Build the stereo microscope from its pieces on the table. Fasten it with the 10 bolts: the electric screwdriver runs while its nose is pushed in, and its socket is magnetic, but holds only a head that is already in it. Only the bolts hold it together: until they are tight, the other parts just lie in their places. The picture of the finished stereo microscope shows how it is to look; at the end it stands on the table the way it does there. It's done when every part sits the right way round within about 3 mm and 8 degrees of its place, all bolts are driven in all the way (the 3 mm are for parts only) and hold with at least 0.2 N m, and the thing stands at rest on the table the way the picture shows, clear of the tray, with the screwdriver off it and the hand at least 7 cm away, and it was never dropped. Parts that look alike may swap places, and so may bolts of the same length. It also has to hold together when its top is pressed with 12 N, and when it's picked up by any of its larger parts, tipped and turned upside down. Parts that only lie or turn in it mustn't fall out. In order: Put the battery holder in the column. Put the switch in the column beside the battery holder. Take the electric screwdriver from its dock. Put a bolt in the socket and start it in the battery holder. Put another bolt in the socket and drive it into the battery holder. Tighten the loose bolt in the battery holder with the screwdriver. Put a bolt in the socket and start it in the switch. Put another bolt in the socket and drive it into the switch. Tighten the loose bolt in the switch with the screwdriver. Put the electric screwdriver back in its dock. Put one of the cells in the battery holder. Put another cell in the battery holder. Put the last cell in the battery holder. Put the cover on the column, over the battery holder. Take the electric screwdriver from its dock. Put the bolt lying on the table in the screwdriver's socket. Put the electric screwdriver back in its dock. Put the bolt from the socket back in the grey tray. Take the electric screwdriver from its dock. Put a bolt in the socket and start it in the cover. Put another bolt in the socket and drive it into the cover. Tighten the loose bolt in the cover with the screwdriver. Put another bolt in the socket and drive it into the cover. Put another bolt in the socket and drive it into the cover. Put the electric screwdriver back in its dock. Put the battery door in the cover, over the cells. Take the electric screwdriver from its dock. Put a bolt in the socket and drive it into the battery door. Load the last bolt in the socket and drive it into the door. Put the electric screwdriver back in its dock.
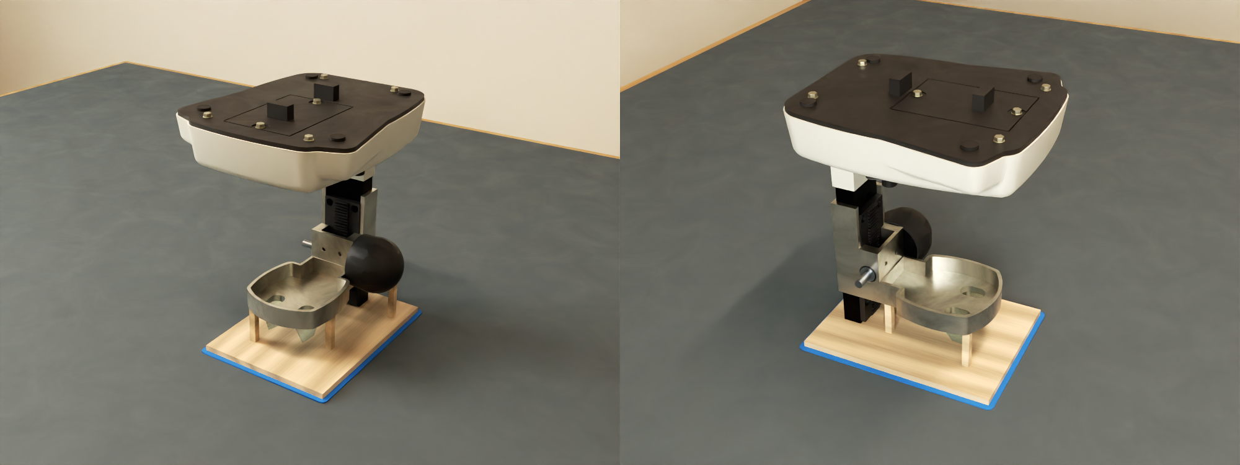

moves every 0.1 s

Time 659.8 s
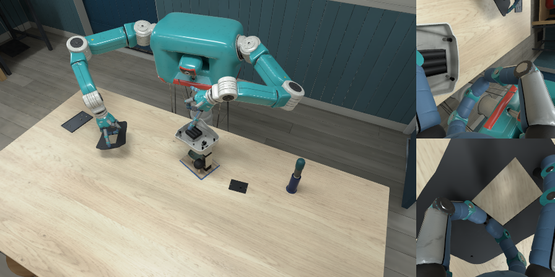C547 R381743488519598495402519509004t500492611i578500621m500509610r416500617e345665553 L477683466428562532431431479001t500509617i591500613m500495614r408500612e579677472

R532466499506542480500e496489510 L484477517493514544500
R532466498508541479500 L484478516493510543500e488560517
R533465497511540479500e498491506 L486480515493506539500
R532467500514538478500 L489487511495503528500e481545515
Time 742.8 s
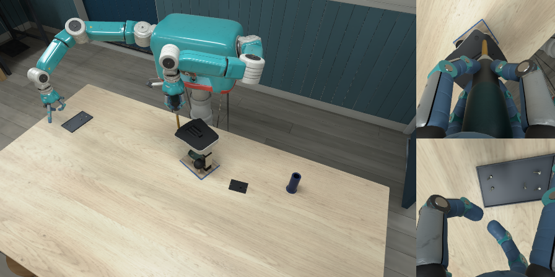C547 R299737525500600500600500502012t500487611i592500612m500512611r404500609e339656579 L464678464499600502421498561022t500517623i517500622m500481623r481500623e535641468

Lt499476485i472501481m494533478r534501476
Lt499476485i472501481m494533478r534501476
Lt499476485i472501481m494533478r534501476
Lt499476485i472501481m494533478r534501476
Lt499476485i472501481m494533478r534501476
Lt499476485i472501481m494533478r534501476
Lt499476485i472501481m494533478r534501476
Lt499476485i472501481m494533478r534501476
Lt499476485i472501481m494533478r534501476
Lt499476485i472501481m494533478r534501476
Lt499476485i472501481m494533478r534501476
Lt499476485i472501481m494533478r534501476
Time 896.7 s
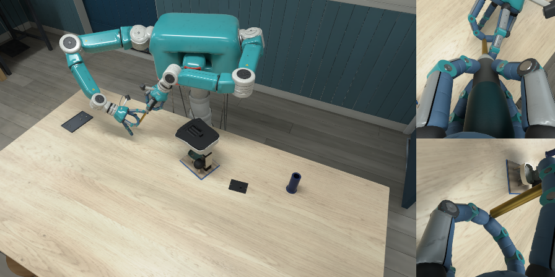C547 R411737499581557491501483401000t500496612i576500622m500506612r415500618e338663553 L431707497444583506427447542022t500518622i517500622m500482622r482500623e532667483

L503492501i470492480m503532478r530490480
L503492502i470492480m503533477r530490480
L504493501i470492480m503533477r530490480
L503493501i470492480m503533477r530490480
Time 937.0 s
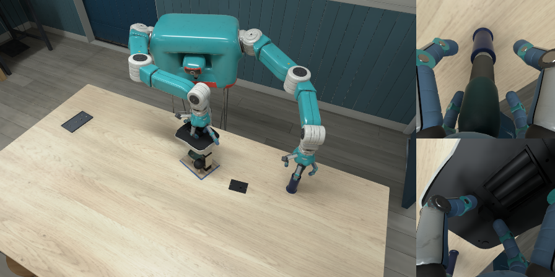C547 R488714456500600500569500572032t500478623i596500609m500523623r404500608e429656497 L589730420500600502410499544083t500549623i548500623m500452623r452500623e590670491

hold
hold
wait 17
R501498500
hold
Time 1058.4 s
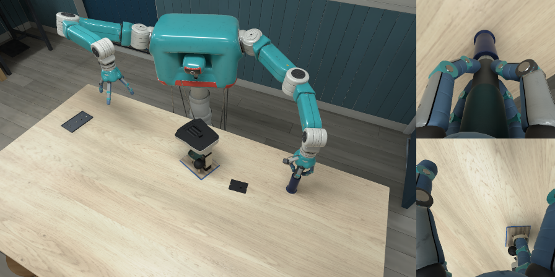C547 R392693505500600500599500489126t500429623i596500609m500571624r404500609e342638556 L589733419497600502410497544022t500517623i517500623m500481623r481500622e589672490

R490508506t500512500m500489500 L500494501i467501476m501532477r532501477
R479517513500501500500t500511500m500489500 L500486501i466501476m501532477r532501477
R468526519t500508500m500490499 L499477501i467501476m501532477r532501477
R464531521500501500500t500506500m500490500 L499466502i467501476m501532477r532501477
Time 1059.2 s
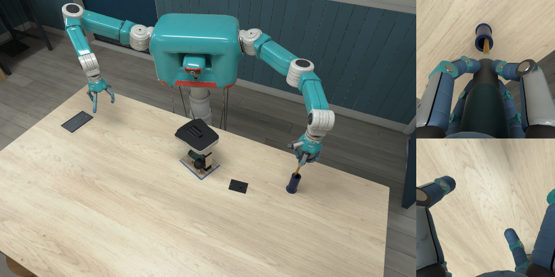C547 R365718519500600500599500486081t500450623i596500609m500544622r404500609e339640581 L589709419498600501410497544022t500517623i517500623m500481623r481500622e591662491

R464530522t500508500m500488491 L486461507500500501500i467501476m501532477r532501477
R464532521500501501500t500508499m500487490 L476467513500500503500i467501476m501532477r532501477
R464534520500502501500t500507496m500489492 L468472520501500504500i467501476m501532477r532501477
R462535520t500509493m500489496 L461476523501500505500i467501476m501532477r532501477
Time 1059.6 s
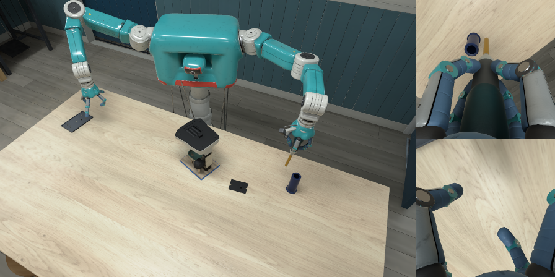C547 R351731527500600500599500483059t500458622i596500609m500530613r404500609e340639587 L580698424494600502410494544022t500517623i517500623m500481623r481500622e595656494

R460534519500501500500t500511490m500490498 L458479523501500506500i467501476m501532477r532501477
R462533519500502500500t500512491m500487499 L457480524501500506500i467501476m501532477r532501477
R463531519t500510495m500488500 L457478525500500505500i467501476m501532477r532501477
R464531519t500507498m500495500 L457478525500500505500i467501476m501532477r532501477
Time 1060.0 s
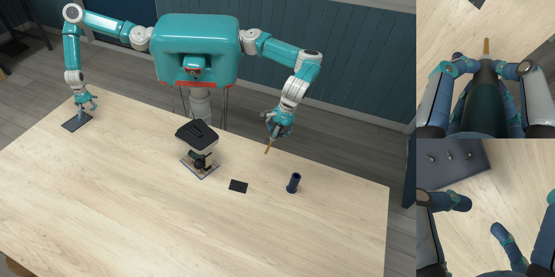C547 R333748536500600500598500481030t500473612i596500609m500516611r404500609e340641586 L559689436486599502411487544022t500517623i517500623m500481623r481500622e599654497

R464533518500501500500t500505500m500495500 L456478524501500506500i467501476m501532477r532501477
R471527514t500505500 L456479523501500506500i467501476m501532477r532501477
R479517511500501501500t500505500 L455480523501500506500i467501476m501532477r532501477
R489507507t500507500 L457479525501500506500i467501476m501532477r532501477
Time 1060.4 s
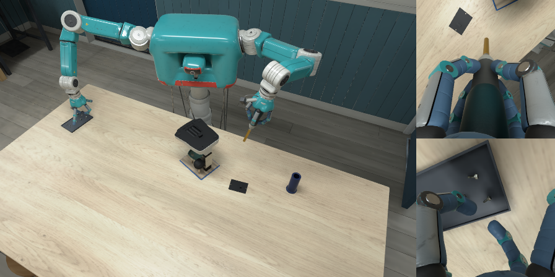C547 R322758541500600501598500480022t500478612i596500609m500513611r404500609e338646581 L542682444479598503412480544022t500517623i517500623m500481623r481500622e597652496

L458478525501500505500i467501476m501532477r532501477
Rt500505500 L457481525501500505500i467501476m501532477r532501477
Rt500505500 L455488526501500506500t500477487i467501476m501532477r532501477
Rt500502498m500497498 L454493526500500506500i467501476m501532477r532501477
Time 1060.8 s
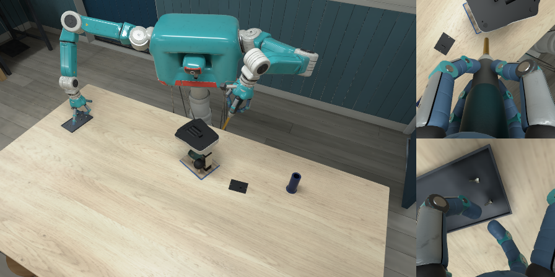C547 R321759541499600501598501480015t500485612i596500609m500513611r404500609e337646581 L522675455471596504414472544022t500517623i517500623m500481623r481500622e592650493

R500498501t500504497i498500502m500493496r502500502 L454496526500500506500i467501476m501532477r532501477
Rt500501500i500500499m500501500r500500499 L453498526501500506500i467501476m502532477r532501477
Rt500501501m500502501 L453501526501500505500i467501476m502532477r532501477
Ri502500498 L453503526500500505500i467501476m502532477r532501477
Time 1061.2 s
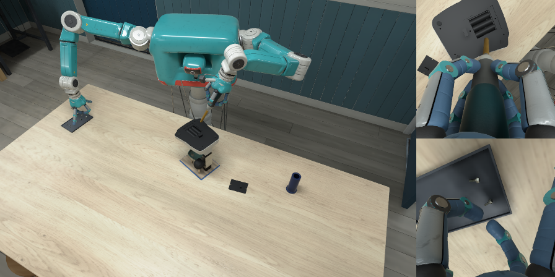C547 R321759541499600501598501480011t500487611i593500611m500511610r406500611e337646581 L499676467463593504417465543022t500517623i517500623m500481623r481500622e584651488

Rr497500497 L453502527500500506500i467501476m502532477r532501477e477500491
Rr497500497 L454501527501500506500i467501476m502532477r532501477
L454501527501500506500i467501476m502532477r532501477
Ri503500497 L453504526500500506500i467501476m502532477r532501477
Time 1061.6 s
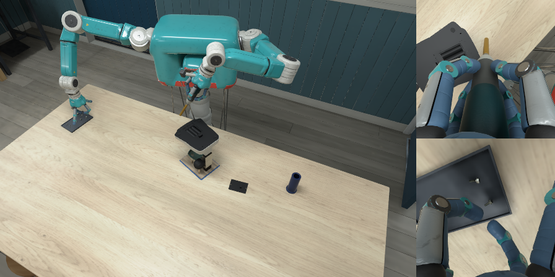C547 R321758542499600501598501480012t500487611i594500610m500512611r407500611e338647581 L481677477456590505420458543022t500517623i517500623m500481623r481500622e573652484

L453508526500500506500i467501476m502532477r532501477
L454511526501500506500i467501476m502532477r532501477
Ri502500498 L455514526501500505500i467501476m502532477r532501477
L458514524500500505500i467501476m502532477r532501477
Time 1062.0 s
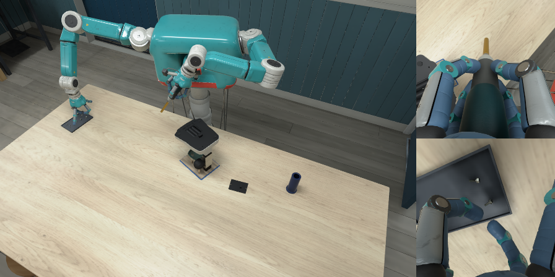C547 R321759541499600501598501480012t500487611i594500610m500512611r407500611e338647581 L460683488449586506423452542022t500517623i517500623m500481623r481500622e558655481

L460513522500500505500i467501476m502532477r532501477
L468511518500500505500i467501476m502532477r532501477
L478508513i467501476m502532477r532501477
L489503507i467501476m502532477r532501477
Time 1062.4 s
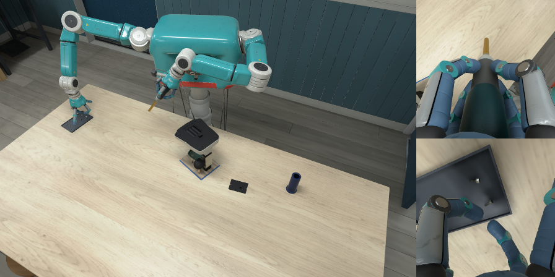C547 R321759542499600501598501480012t500487611i594500611m500512611r407500611e338647581 L445689495444583506426447542022t500517623i517500623m500481623r482500622e546658481

L497499502500500501500i467501476m502532477r532501477
Li467501476m502532476r532501477
Li467501476m502532476r532501477
Li467501476m502532477r532501477
Li467501476m502532477r532501477
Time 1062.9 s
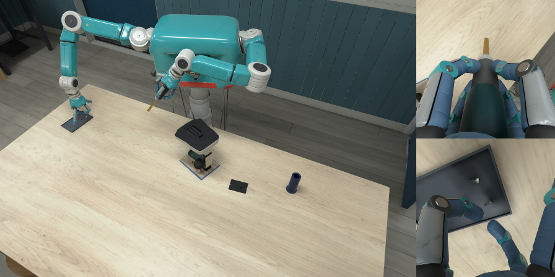C547 R321759542499600501598501480012t500487611i594500611m500512611r407500611e338647581 L445689495443582506427447542022t500517623i517500623m500481622r482500622e545658481

L501498501i467501476m502532477r532501477
Li467502476m502532477r532502477
Li467502476m502532477r532502477
Li467502476m502532477r532502477
Li467502476m502532477r532502477
Li467502476m502532477r532502477
Li467502476m502532477r532502477
Li467502476m502532477r532502477
Li467502476m502532477r532502477
Li467502476m502532477r532502477
Li467502476m502532477r532502477
Li467502476m502532477r532502477
Li467502476m502532477r532502477
Li467502476m502532477r532502477
Lt501477486i467502476m502532477r532502477
Lt501477486i467502476m502532477r532502477
Lt501477486i467502476m502532477r532502477
Lt501477486i467502476m502532477r532502477
Lt501477486i467502476m502532477r532502477
Lt501477486i467502476m502532477r532502477
Lt501477486i467502476m503532477r532502477
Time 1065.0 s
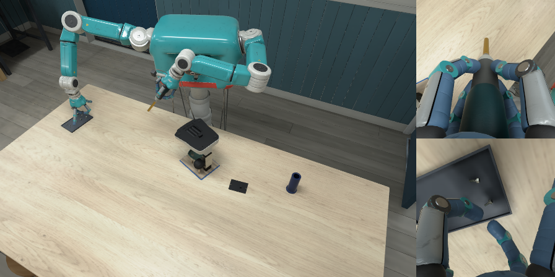C547 R321759542499600501598501480012t500487611i594500611m500512611r407500611e338647581 L445689495443582506427447542022t500517623i517500623m500481622r482500622e546659481

Lt501477486i467502476m503532477r532502477
Lt501477486i467502476m503532477r532502477
Lt501477486i467502476m503532477r532502477
Lt501477486i467502476m503532477r532502477
R500503500499501500500 Lt501477486i467502476m503532477r532502477
R501509499 Lt501477486i467502476m503532477r532502477
R502513499500501499500 Lt501477486i467502476m503532477r532502477
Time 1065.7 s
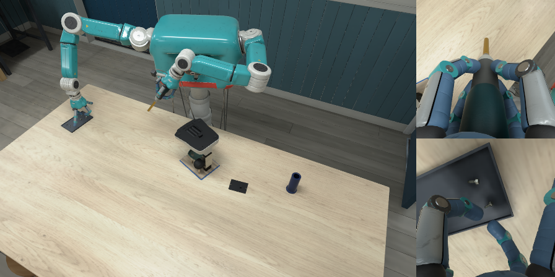C547 R321762541500600500598500479012t500487611i594500611m500512611r407500611e337648580 L445689495443582506427447542022t500517623i517500623m500481622r482500622e546659481

R501515499500502499500 Lt501477486i467502476m503532477r532502477
R501514500 Lt501477486i467502476m503532477r531502477
R501510501 Lt501477486i467502476m503532477r531502477
R501506500 Lt501477486i467502476m503532477r531502477
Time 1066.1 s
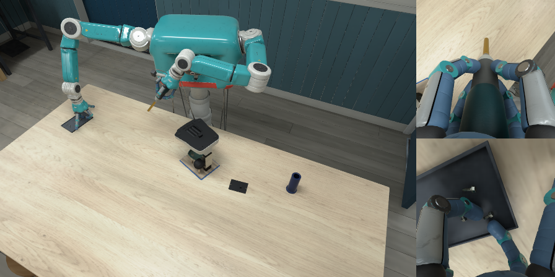C547 R322768541500600500597500477012t500487611i594500611m500512611r407500611e336652577 L445689495443582506427447542022t500517623i517500623m500481622r482500622e546659481

R501504500 Lt501477486i467502476m503532477r531502478
R500503500m500501501 Lt501477486i467502476m503532477r531502478
Lt501477486i467502476m503532477r531502478
Lt501477486i467502476m503532477r531502478
Rm500502502 Lt501477486i467502476m503532477r531502478
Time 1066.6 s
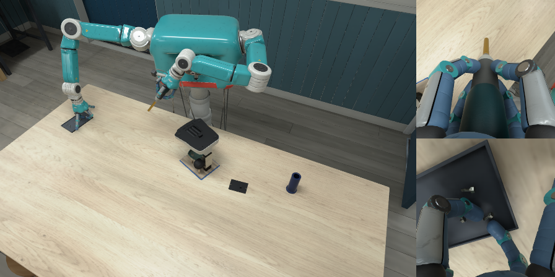C547 R322768541501600500597499477011t500488610i594500611m500512610r407500611e336653576 L445689496443582506427447542022t500517623i517500623m500481622r482500622e546659481

Rt500499501 Lt501477486i467502476m503532477r531502478
Rt500499502m500502503 Lt501477486i467502476m503532477r531502478
Lt501477486i466502476m503532477r531502478
Rt500504501m500497502r497500497 Lt501477486i466502476m503532477r531502478
Rm500496501 Lt501477486i466502476m503532477r531502478
Rt500504500 Lt501477486i467502476m503532477r531502478
Rt500504500m500496500 Lt501477486i467502476m503532477r531502478
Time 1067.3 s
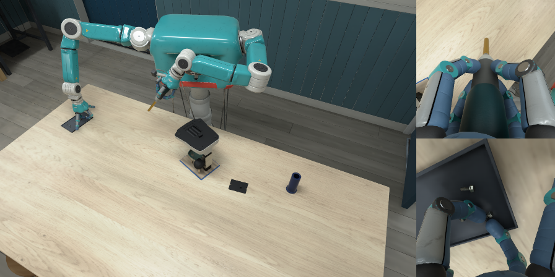C547 R322768541501600500597499477004t500492611i594500611m500509611r407500612e336653576 L445689496443582506427447542022t500517623i517500623m500481622r482500622e546659481

R499503501t500504500m500496500 Lt501477486i467502476m503532477r531502478
Rt500504500m500496500 Lt501477486i467502476m503532477r531502478
Rt500503501m500496501 Lt501477486i466502476m503532477r531502478
Rm500496501 Lt501477486i466502476m503532477r531502478
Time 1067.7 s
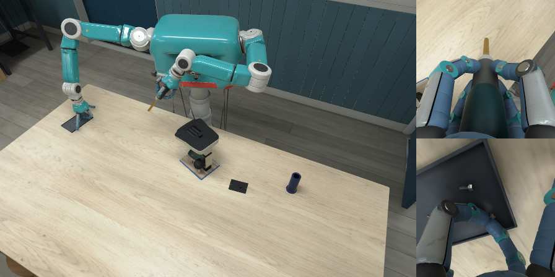C547 R322768540501600499597499477000t500496611i594500611m500508611r407500612e336653576 L445689496443582506427447542022t500517623i517500623m500481622r482500622e546659481

Rt500501499i502500498m500498498r497500497 Lt501477486i466502476m503532477r531502478
Rt500502498i499500501m500496497r499500499 Lt501477486i466502476m503532477r531502478
Ri498500502r501500501 Lt501477486i466502476m503532477r531502478
Rt500501499i497500502r502500501 Lt501477486i466502476m503532477r531502478
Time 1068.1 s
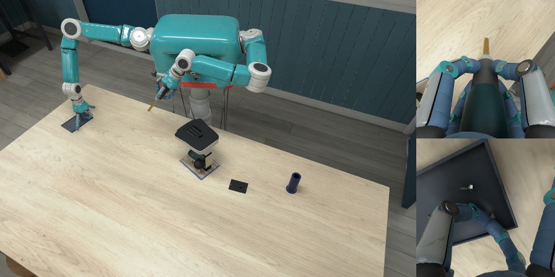C547 R322768540501600499597499477000t500496610i593500612m500508610r409500613e336653576 L445689496443582506427447542022t500517623i517500623m500481622r482500622e546659481

Ri497500502m500496498r502500501 Lt501477486i466502476m503532477r531502478
Lt501477486i466502476m503532477r531502478
Ri495500503r505500503 Lt501477486i466502476m503532477r531502478
Ri494500504r506500504 Lt501477486i466502476m503532477r531502478
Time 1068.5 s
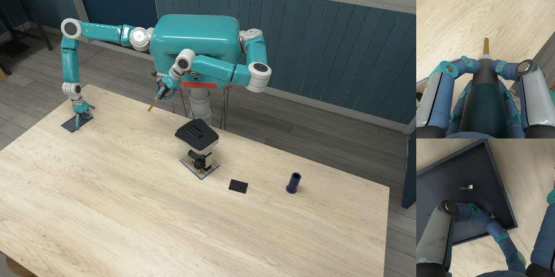C547 R322768540501600499597499477000t500496610i590500614m500507610r411500614e336653576 L445689496443582506427447542022t500517623i517500623m500481622r482500622e546659481

Lt501477486i466502476m503532477r531502478
Ri495500504 Lt501477486i466502476m503532477r531502478
Ri494500504r505500503 Lt501477486i466502476m503532477r531502478
Ri495500503 Lt501477486i466502476m503532477r531502478
Ri498500501 Lt501477486i466502476m503532477r531502478
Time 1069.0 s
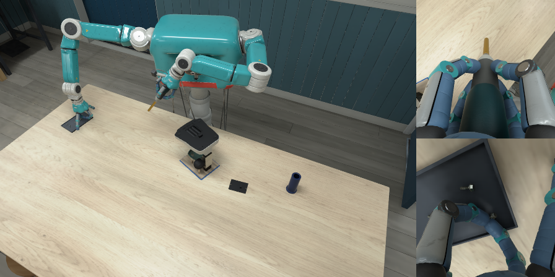C547 R322768540501600500597499477000t500496610i588500615m500508610r413500615e336653576 L445689496443582506427447542022t500517623i517500623m500481622r482500622e546659481

Ri497500502 Lt501477486i466502476m503532477r531502478
Ri495500503 Lt501477486i466502476m503532477r531502478
Lt501477486i466502476m503532477r531502478
Lt501477486i466502476m503532477r531502478
Lt501477486i466502476m503532477r531502478
Rt500502498m500495497r504500503 Lt501477486i466502475m503532477r531502478
Rt500505496m500491494 Lt501477486i466502475m503532477r531502478
R498502502t500508493i494500504m500487490r506500503 Lt501477486i466502475m503532477r531502478
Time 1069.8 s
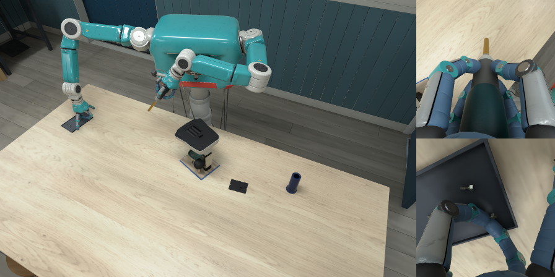C547 R322768540501600499597499477000t500496610i588500615m500507610r412500615e336653576 L445689496443582506427447542022t500517623i517500623m500481622r482500622e546659481

R498499502 Lt501477486i466502475m503532477r531502478
R498495501m500486490r506500504 Lt501477486i466502475m503532477r531502478
R500488500500501500500 Lt501477486i466502475m503532477r531502478
R504480498500502499500i494500503r505500503 Lt501477486i466502475m503532477r531502478
